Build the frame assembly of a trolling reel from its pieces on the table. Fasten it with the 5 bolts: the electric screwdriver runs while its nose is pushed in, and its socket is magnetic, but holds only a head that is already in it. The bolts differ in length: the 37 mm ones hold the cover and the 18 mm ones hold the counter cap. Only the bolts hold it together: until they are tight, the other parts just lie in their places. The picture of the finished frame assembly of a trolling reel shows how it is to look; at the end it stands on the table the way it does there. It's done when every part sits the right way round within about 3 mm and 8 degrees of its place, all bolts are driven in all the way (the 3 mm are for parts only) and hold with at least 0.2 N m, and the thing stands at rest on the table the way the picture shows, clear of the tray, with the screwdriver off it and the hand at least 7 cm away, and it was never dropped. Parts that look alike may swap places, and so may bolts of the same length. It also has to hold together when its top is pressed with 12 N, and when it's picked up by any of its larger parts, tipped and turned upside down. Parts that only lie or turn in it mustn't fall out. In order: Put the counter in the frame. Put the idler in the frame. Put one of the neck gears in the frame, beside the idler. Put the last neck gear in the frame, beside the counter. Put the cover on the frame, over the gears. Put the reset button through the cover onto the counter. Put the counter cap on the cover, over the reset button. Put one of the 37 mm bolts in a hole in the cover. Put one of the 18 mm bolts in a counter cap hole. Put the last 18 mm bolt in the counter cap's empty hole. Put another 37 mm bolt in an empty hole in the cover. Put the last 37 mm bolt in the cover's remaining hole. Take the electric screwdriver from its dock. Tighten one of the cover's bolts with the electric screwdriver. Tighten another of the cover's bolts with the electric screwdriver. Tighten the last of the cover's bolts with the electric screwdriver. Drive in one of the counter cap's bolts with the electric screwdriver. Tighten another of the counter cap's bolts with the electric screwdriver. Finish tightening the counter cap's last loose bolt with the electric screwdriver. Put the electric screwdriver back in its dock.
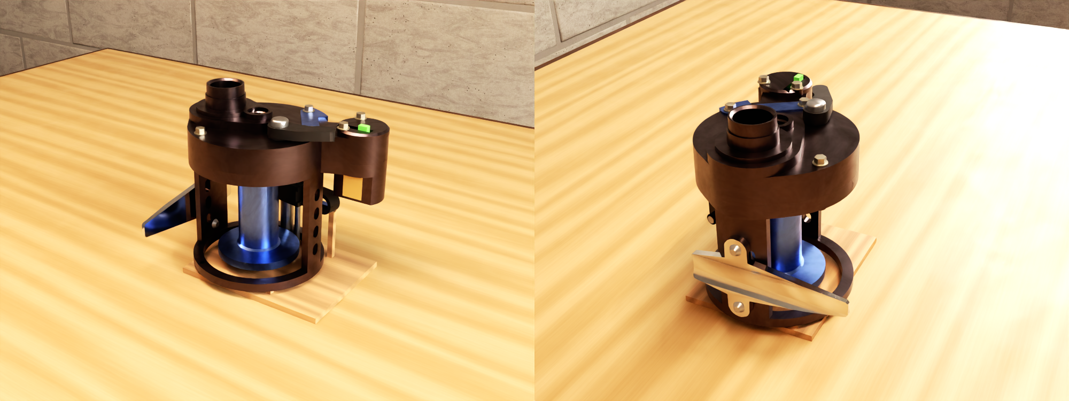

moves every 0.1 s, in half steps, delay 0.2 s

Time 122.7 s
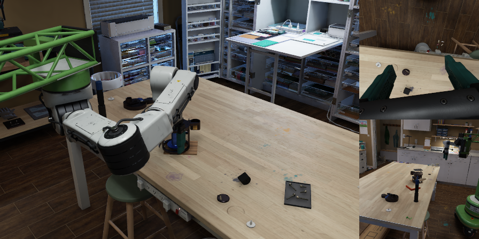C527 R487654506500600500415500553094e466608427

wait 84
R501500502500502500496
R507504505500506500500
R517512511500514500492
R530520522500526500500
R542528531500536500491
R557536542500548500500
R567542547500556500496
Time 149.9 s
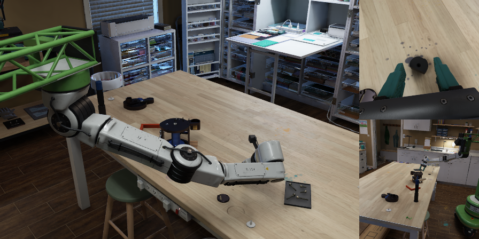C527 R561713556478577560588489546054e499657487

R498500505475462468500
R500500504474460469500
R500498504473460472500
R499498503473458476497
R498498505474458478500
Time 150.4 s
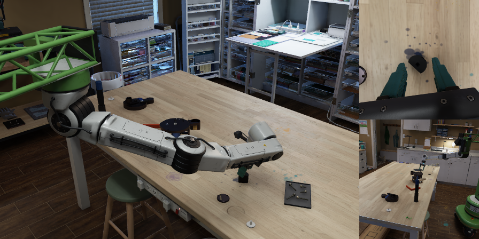C527 R560713557486592536562480576049e502649487

R500498504472458479507
R499496503474462482500
R499496503476466486500
R499496503481472490500
R498498501485480494500
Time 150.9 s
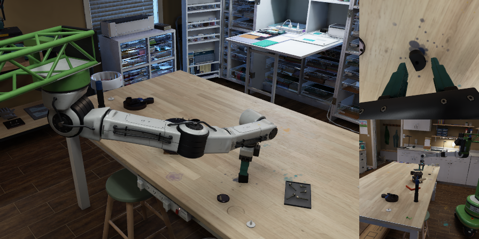C527 R560713558496599510527492596046e506640494

R500498500491488496500
hold
hold
hold
hold
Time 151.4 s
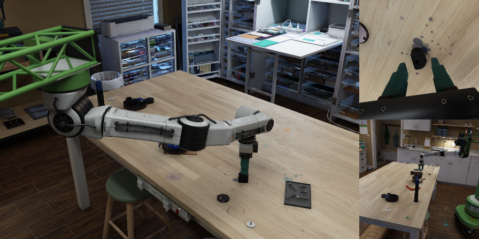C527 R560713559500600500514500599046e507637498

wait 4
R500500500500500500496
R498504501500496500500
R498508501500492500500
R498516501500492500506
R498520501500492500500
R498520501
R500516500
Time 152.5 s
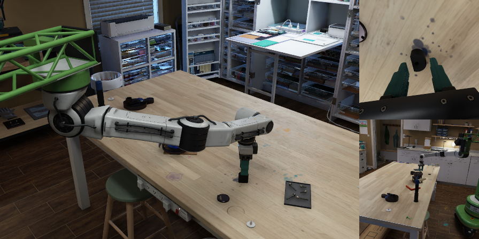C527 R560715559500600500510500600042e507638499

R500512500
R500508500
hold
hold
R499500498500500500460
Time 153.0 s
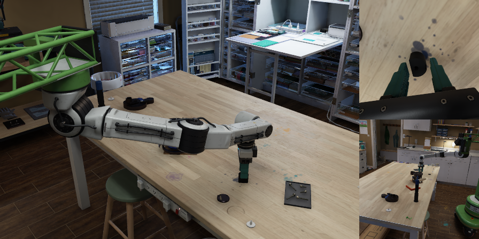C527 R560719559500600500508500600042e506640500

R499500498500500500460
R500500500500500500460
hold
hold
R499498498500500500463
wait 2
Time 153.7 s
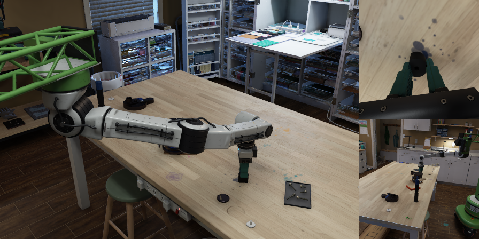C527 R560719559500600500508500600029e506640500

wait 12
R500496500
R500490500
R497478504
R494466510
R489454522
R482446533
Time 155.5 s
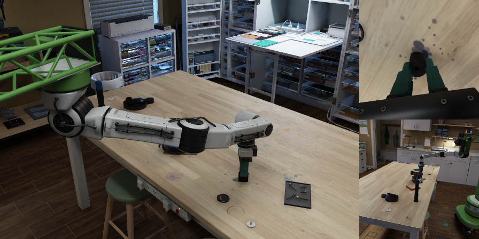C527 R560717559500600500508500600028e506639499

R473440547
R466436555
R460436563
R453436572
R453434576500502500500
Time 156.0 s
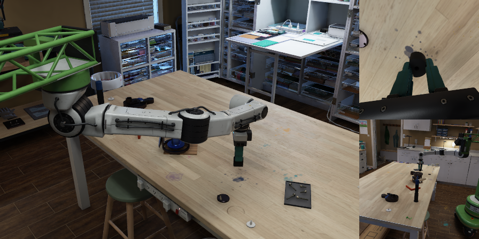C527 R554703569500600500508500600028e508631502

R454434578
R456434577
R457434579
R455440580
R451450582
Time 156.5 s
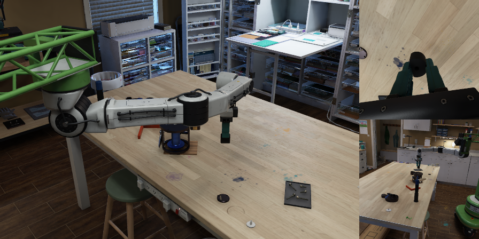C527 R543686588500600500509500600028e508622513

R448464584500502500500
R447472586
R447484586
R446492589
R451504584
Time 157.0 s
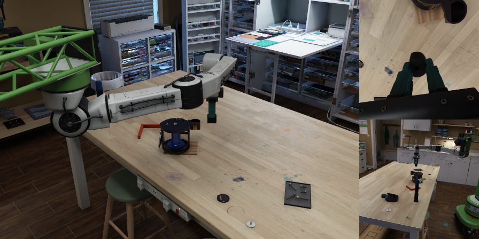C527 R530674610500600500510500600028e504616532

R455512575
R465518561502502499500
R473522547
R482524530
R491522516
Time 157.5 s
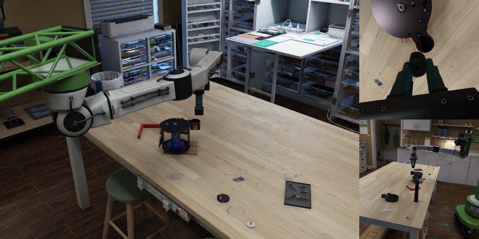C527 R518676630500600500510500599028e495617551

R497514506
R498506501
hold
hold
hold
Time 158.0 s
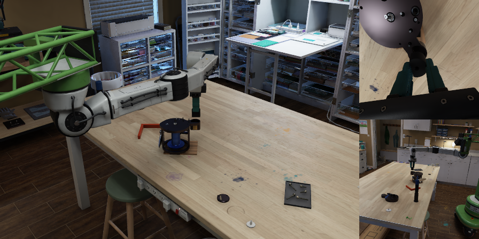C527 R515680634500600500511500599028e493620555

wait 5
R500500500
R498506501
R496514502
R495518503499498498500
R495518503
R496512502
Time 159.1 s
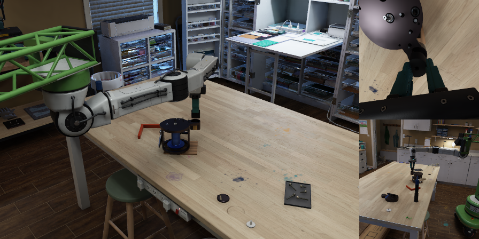C527 R515682635500600500511500599028e493620555

R500504500
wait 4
R500500500
R500504500
R500506500
R500506500
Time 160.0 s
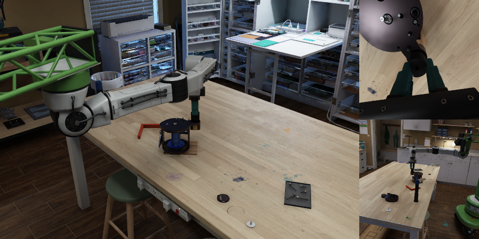C527 R515684635501600500510500600028e493622555

R499504498
R499504498
R500504500
R500504500
R499504498
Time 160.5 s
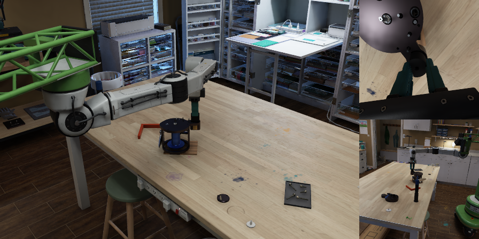C527 R514686635501600500510500600028e493622555

hold
R500502500
R500504500
R500508500
R500510500
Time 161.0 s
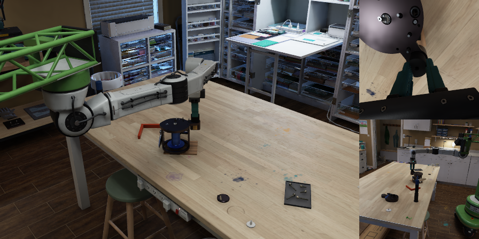C527 R515687635501600500510500600028e493623555

R500508500
R500508500
R499508498
R499508498
R499508498
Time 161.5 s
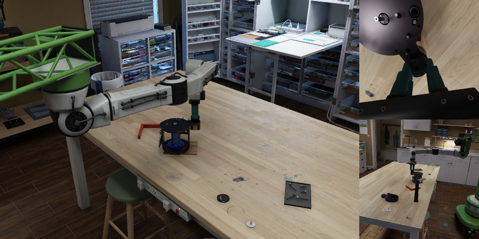C527 R514689635501600500510500600028e492624556

R499510498
R499510498
R499510498
R499510498
R501510497
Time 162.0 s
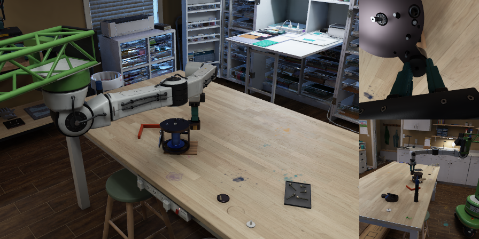C527 R514692635501600500510500600028e492626555

hold
hold
hold
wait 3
R501500497498500501514
R501500497498500501510
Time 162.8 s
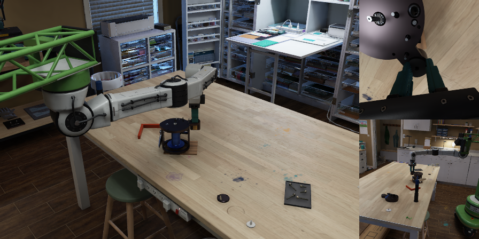C527 R514694635501600500510500600028e492627555

hold
hold
R498498501
hold
hold
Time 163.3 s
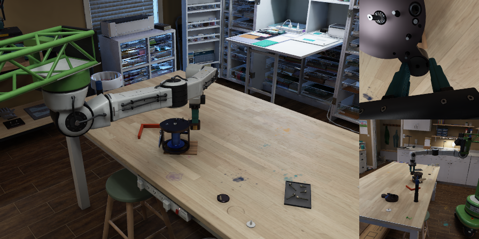C527 R515694634501600499510501600038e492627556

R500494500
R501488502
R501478502
R500468500
R500456500
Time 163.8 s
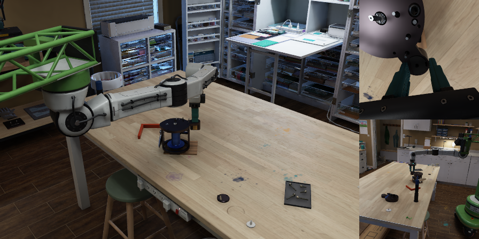C527 R515693635501600499510501600038e492626556

R500452500
R500454500
R499464498
R500480500
hold
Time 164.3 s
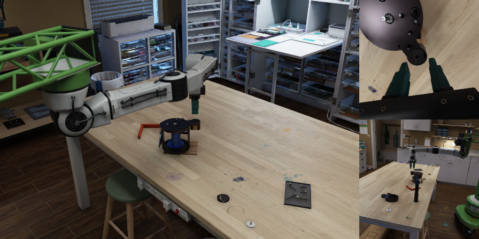C527 R515682635501600499510501600038e492621556

R500500500
hold
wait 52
B502503500
B506508501
B510514502
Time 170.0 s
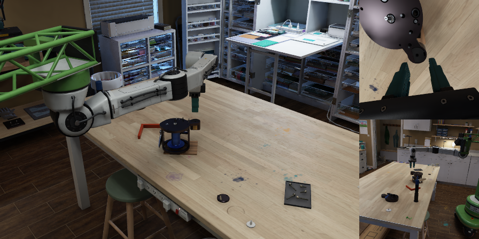C527 R515680635501600499510501600038e492619556

R498500501 B513519502
B516523502
B520527503
B523532504
B526536505
